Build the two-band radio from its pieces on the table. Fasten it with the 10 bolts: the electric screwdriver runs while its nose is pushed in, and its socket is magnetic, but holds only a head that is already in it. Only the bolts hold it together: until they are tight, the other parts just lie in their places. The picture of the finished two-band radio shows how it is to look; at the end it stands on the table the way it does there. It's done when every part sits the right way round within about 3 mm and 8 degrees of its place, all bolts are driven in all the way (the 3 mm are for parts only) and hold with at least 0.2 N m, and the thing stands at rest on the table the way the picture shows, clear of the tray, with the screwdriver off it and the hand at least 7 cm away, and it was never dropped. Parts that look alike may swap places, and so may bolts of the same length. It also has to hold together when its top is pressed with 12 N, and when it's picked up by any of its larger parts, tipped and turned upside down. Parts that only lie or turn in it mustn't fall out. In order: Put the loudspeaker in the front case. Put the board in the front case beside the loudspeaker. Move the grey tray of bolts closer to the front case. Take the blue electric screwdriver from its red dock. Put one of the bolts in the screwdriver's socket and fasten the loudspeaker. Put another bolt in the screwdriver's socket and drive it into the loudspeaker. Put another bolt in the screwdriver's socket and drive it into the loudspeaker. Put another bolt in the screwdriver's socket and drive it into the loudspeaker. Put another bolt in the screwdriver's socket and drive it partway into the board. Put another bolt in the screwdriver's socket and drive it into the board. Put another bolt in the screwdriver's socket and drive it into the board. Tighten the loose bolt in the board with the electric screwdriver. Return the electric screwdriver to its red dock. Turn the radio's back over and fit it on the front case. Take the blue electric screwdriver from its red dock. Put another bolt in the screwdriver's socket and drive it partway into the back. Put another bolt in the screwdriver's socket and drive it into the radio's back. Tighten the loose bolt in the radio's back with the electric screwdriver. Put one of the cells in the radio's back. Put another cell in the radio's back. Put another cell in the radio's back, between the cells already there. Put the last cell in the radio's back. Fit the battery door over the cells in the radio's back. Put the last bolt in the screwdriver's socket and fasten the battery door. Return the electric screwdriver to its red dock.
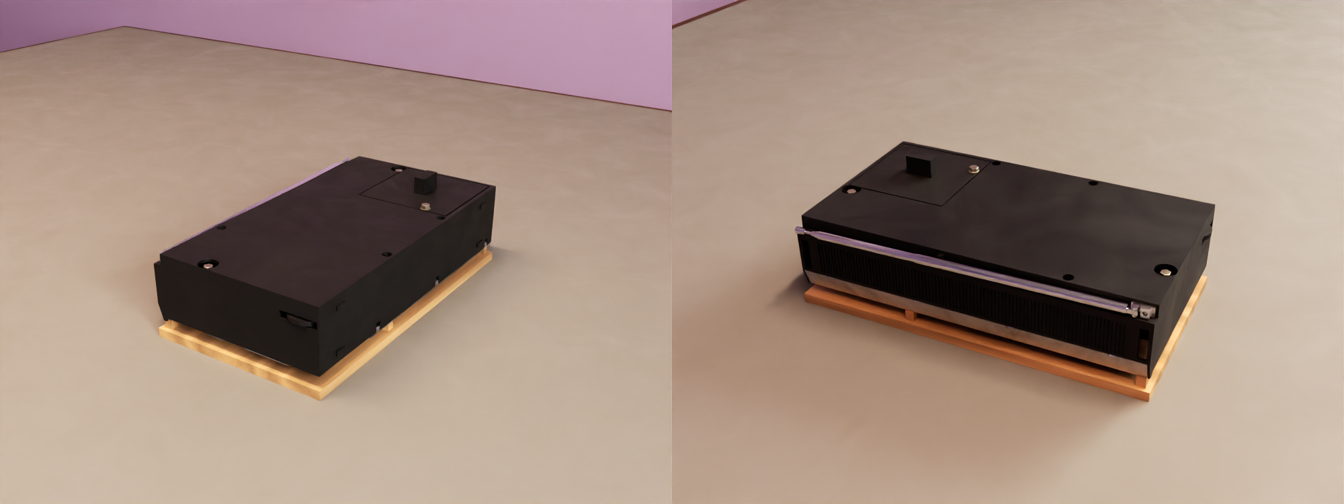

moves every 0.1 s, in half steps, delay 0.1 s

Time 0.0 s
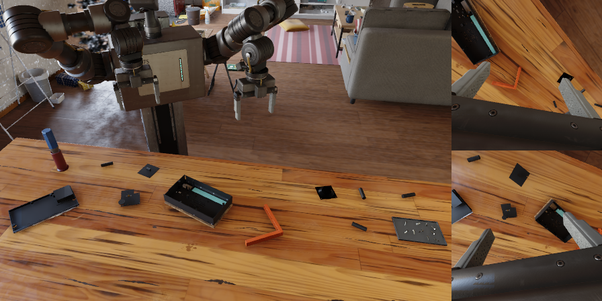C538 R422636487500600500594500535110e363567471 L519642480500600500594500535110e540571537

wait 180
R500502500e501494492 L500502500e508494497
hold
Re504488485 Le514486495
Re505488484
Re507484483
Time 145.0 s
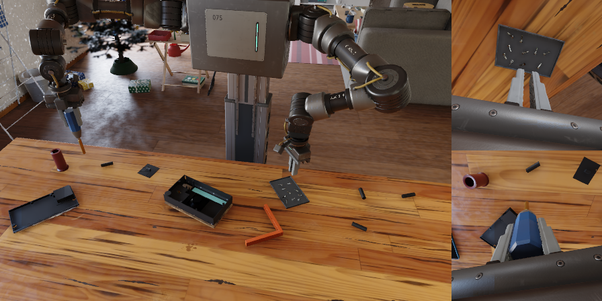C538 R364656487499600500599501514034e355570543 L555697469500600500467500594011e603600443

R609498460500476497500 L500500500
R610498464500476500500
R610498464500476500500
R610498467500476500500e540486422
R611496469499476498500
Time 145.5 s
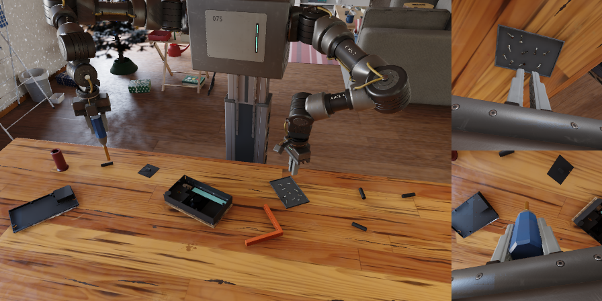C538 R388657479499600500595501532034e361568528 L555697469500600500466500594011e603600443

R613496472500476500500
R614498477502478499500e556488420
R615498478502478499500
R615496481499478498500
R615496485499478498500e571492428
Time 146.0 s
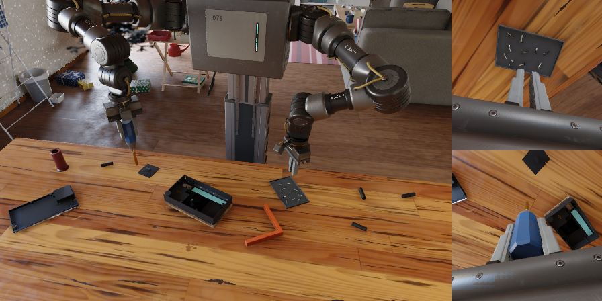C538 R416657471500600501586500550034e374565508 L555697469500600500466500594011e603600443

R616496490500480500500e584474429
R616496490500480500500e595468431
R617498491500478500500
R618498496500478500500
R619500497500478500500e600498447
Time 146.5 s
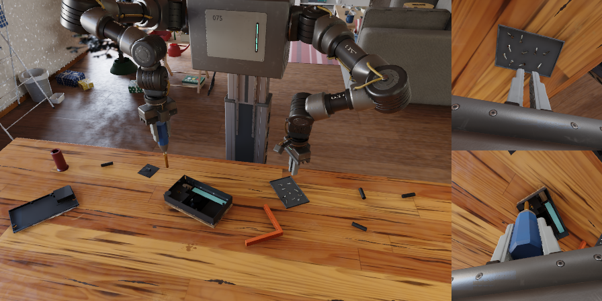C538 R444656468499600500576500565034e395561490 L555697469500600500466500594011e603600443

R616500497500480500500
R615498498500480500500
R616494500499478498500
R613496499499478498500e602498473
R605496495499480498500
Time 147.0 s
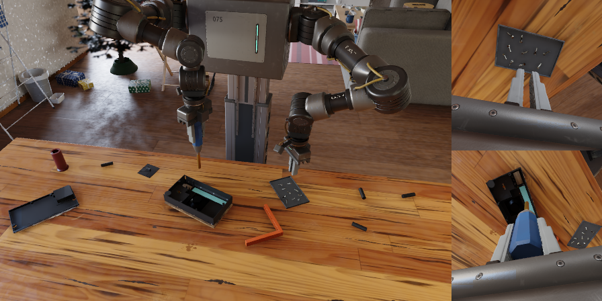C538 R473657467499600500562501578034e420561478 L555697469500600500466500594011e603600442

R590496494500484500500
R565496497500488500500
R539498499
R516498501
R504498502502498499500
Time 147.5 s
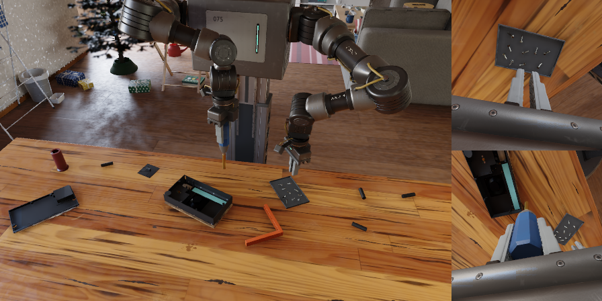C538 R494656466499600500552501585034e439562475 L556697469500600500466500594011e603600442

hold
R498498501500500500500
hold
hold
hold
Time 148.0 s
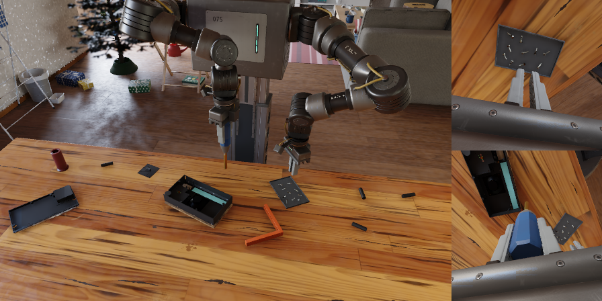C538 R494656466499600500552500586034e439562475 L555697469500600500466500594011e603600442

hold
hold
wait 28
L498492501
R504496502 L500480503
L495474506500490500500
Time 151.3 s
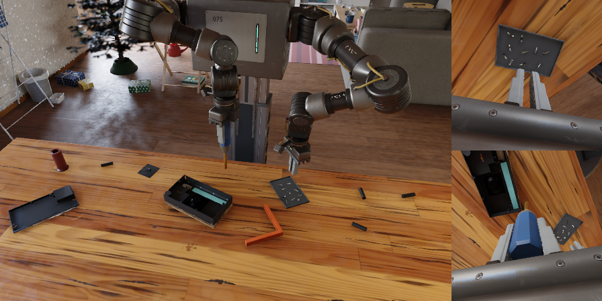C538 R494656466499600500552500586034e439562475 L555696469500600500466500594011e603600442

L488480511500468500500
L485490513500446500500
R498498501500500497500 L488502511500430500500
L489510508500420500500e479504495
R500498500 L490514510500418500500
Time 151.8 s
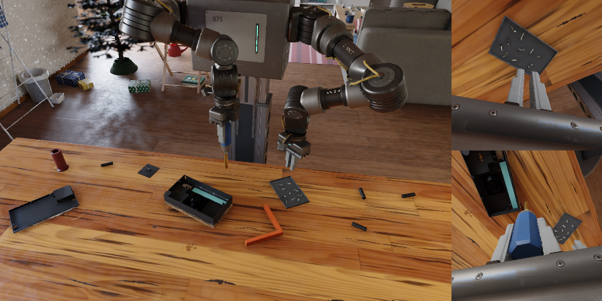C538 R494656466500600500552499586034e440562475 L553694471500600500433500574011e599598441

L490514510500416500500
L491518511500418500500
L489518508500416500500
L490518510500416500500e480514497
L491516511500416500500
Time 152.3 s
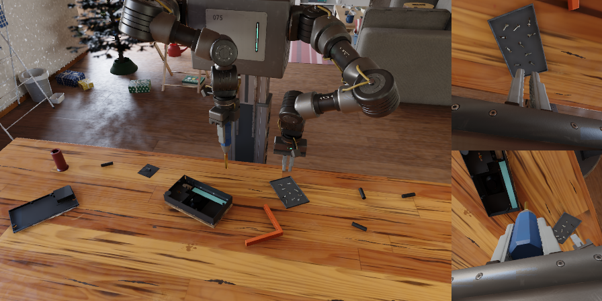C538 R494656466501600500552499586034e439562475 L550698474500600500401500511011e594602440

L491516511500416500500
L491516511500416500500
L491516511500418500500
L491516511500418500500e482516499
L491518509500420500500
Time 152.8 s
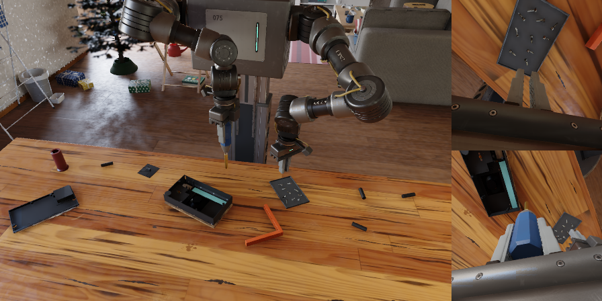C538 R494656466501600500552499586034e439562475 L548702476500600500418500443011e591606440

L490528510500434500500
L488542511500456500500
L490550510500478500500
L495544506
L498530501
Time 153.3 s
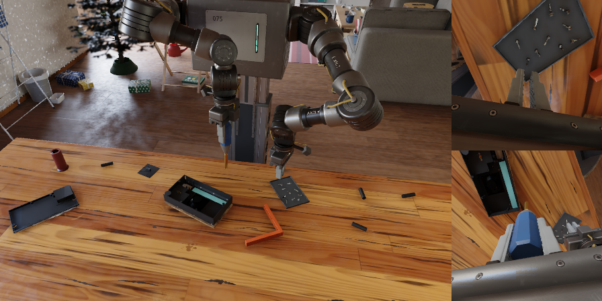C538 R494656466501600500552499586034e439562475 L546712478501600500448501414011e587616442

hold
L500502500
hold
hold
hold
L500500500
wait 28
L500508500
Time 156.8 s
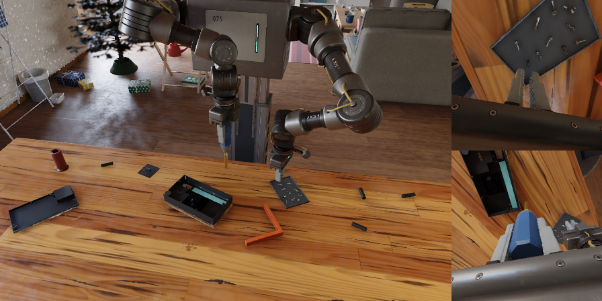C538 R494656466501600500552499586034e439562475 L546714478500600500448500415011e588617443

L500520500
L501530502
L501532502
L501524502
L498516501
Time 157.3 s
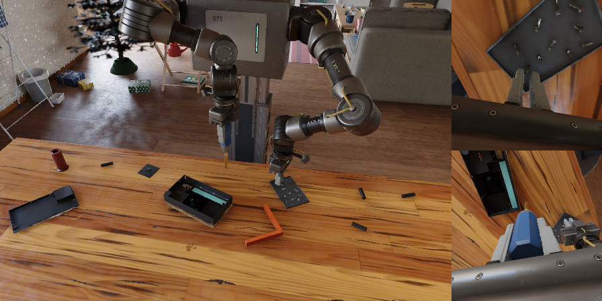C538 R494656466501600500552499586034e439562475 L546720479500600500448501415011e589621444

hold
L500504500
L500502500
hold
L500500500500502500496
hold
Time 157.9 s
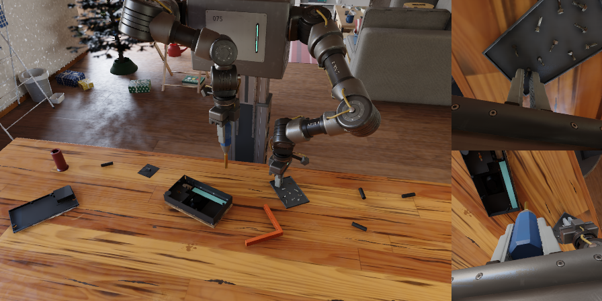C538 R494656466501600500552499586034e439562475 L546722478500600500448500415011e589622445

L498500501500500500496
Le493496497
hold
hold
hold
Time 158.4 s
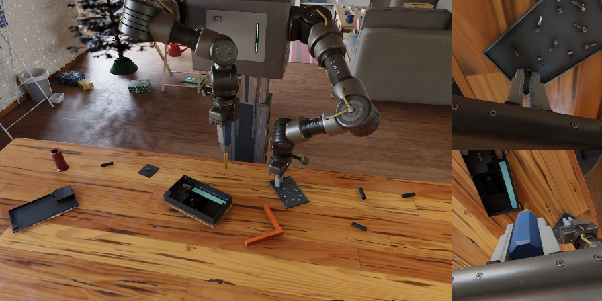C538 R494656466501600500552499586034e439562475 L545722478500600500448500415011e589622445

L501500502500500500497
hold
hold
hold
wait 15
R500508500 L500488500
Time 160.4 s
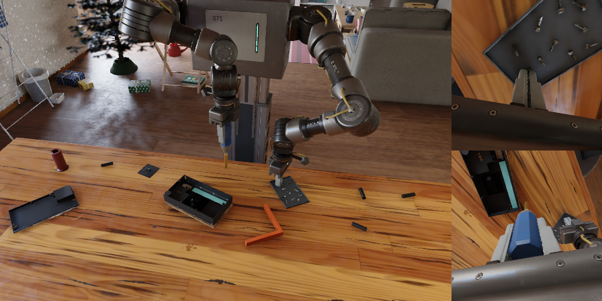C538 R494656466501600500552499586034e439562475 L546722479500600500448500415002e589622445

R500518500 L497472500
R501526502 L489446495498502501500
R501526502 L481426491500508503500
R502518503 L473432490499532516500
L469456491498558528500
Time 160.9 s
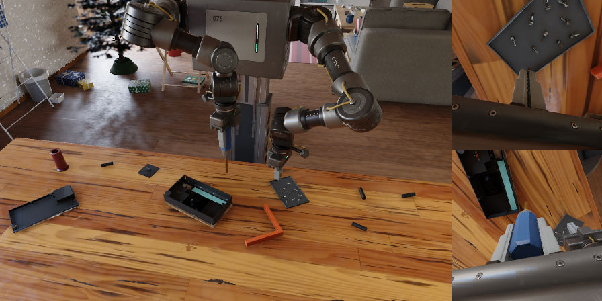C538 R494662466501600501552499586034e440567474 L542709477496600500441498419002e588613442

R501498502 L470474492495572538500e610492529
L471480491491574541500
L469482488485574543500
L466484487480574544500
L465486486476570545500e588512553
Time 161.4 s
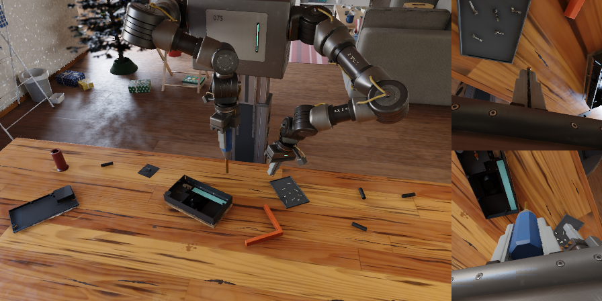C538 R495662466500600500552499586034e440567474 L535704475468595503411471464002e609613448

L466488487471568546500
L466490487464566546500
L467492489460564547500
L466494487455560547500
L466496487452556547500
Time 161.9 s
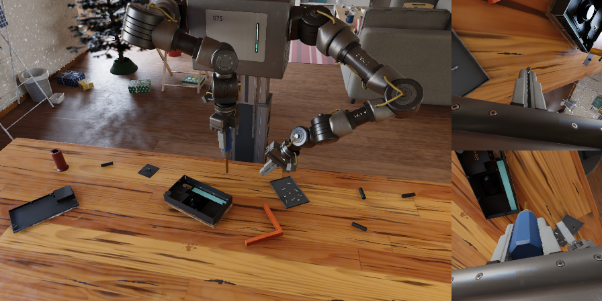C538 R495662466501600500552499586034e440567474 L527701472438578507426438526002e625617459

L465498486447552546500e510526520
L468500486445548547500
L469502485442544547500
L471506487440540546500
L470506490435536547500
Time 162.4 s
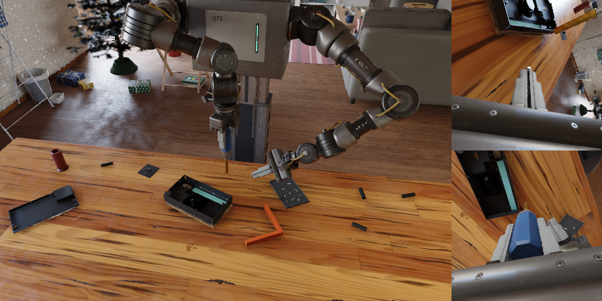C538 R495662466501600500552499586034e440567474 L518701468413549510479446582002e626626465

L471504491435530547500
L470502492434526545500
L469502491436520544500e460548507
L457502492452512532500
L444504494471506521500
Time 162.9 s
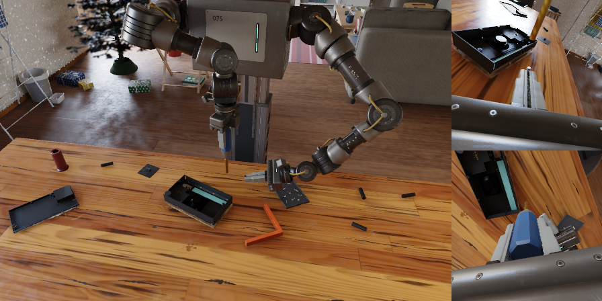C538 R495662466500600500552499586034e440567474 L511702466403521511509491599002e620635467

L433498499487502509500
L434492504
L445488506
L459490505
L477494502
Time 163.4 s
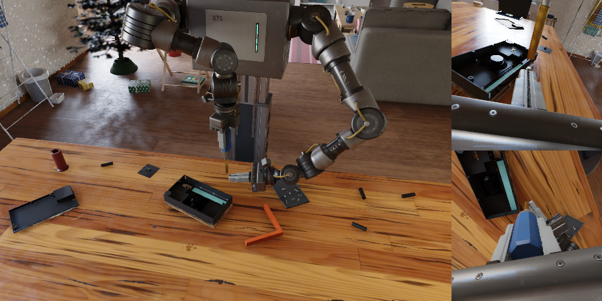C538 R495662466501600500552499586034e440567474 L496701466402516511511500599002e609642465

L491496501
hold
hold
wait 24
R500500500
R498504501
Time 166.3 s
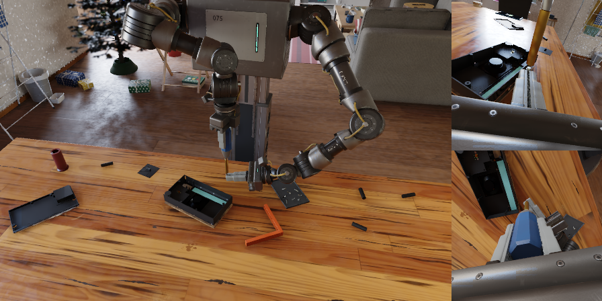C538 R495662466501600500552499586034e440567474 L494700467402516511511500599002e607642465

R498506504
R498506504
hold
R500500500
R500498500500496500500
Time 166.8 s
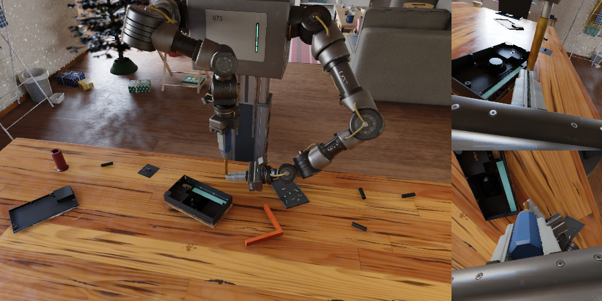C538 R494664467501600501552499586034e440568474 L494700467402516511511500599002e607642465

R502498499500486500500e508490501
R503498500498478501500
R501498502498476501500
R501500504500474500500
R497500502500474500500
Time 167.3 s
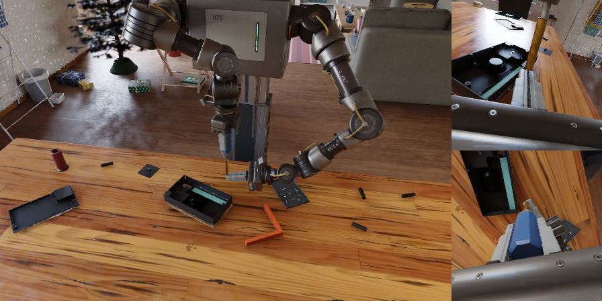C538 R495664467500600500541500591034e441566474 L494700467402516511511500599002e607642465

R497500500500476500500
R499498498500476500500
R502498499501474502500
R503500500500474500500
R501500502500474500500
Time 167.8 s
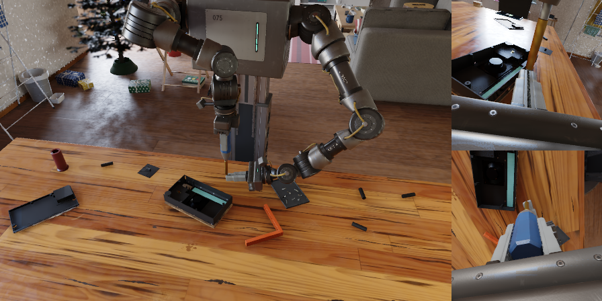C538 R494664466500600501520499598034e442566474 L494700467402516511511500599002e607642465

R501498502500476500500
R500498503500476500500
R500498503500476500500
R498498501499476498500
R500498500500478500500e502490503
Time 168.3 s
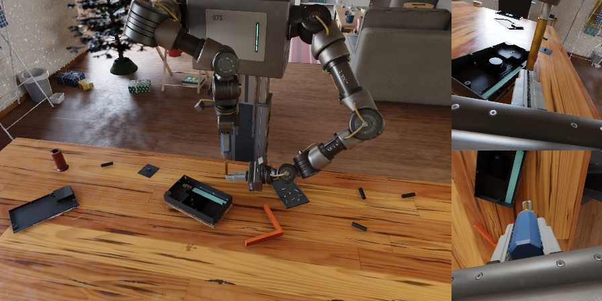C538 R495664467499600500498500600034e442565474 L494700467402516511511500599002e607642465

R500498500500482500500
hold
hold
hold
hold
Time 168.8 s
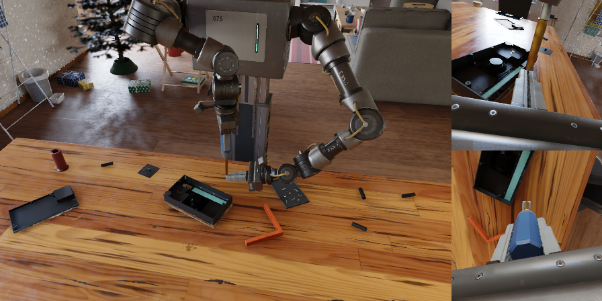C538 R495664467500600500486500599034e443563474 L494700467402516511511500599002e608643464

hold
R501498502500492500500
R501500502500482500500
R501500502500476500500
R500500500502476499500
R500498500502476499500
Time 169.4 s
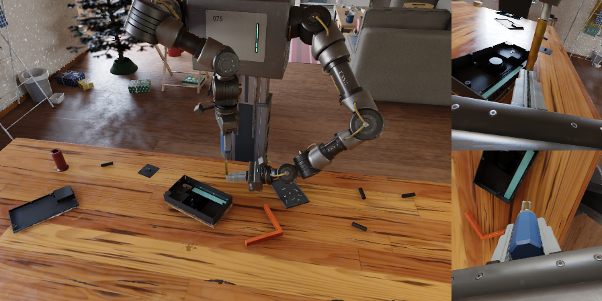C538 R495664467499600500475500597034e443563474 L494700467402516511511500599002e608643464

R500498500500474500500
R500498500499474498500
R501498502499474498500
R501498502500476500500e504490502
R501498502500476500500
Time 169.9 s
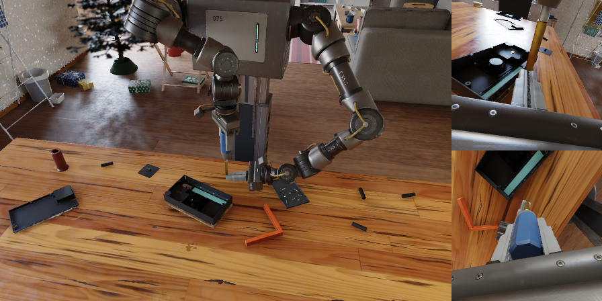C538 R495664467499600500452500588034e444562475 L494700467402516511511500599002e608643465

R500498500500476500500
R500498500499474498500
R500496500499476498500
R500496500500480500500
R500496500500486500500
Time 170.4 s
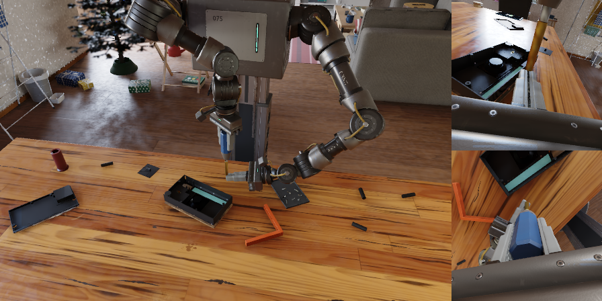C538 R495664467500600500437500577034e444561475 L494700467402516511511500599001e608643465

hold
hold
R500496500
hold
hold
